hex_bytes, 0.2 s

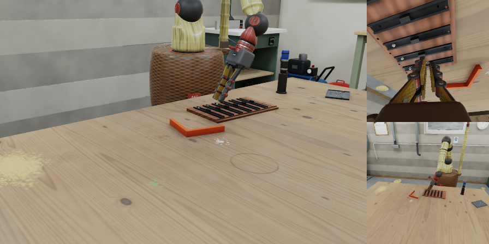R 139 322 1251, -42 89 -18, 38 -1 -92, 7. Base. Camera 389, 0 32 95, 100 -2 0

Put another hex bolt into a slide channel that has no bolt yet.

91C64678C7F7A33816F31800800800
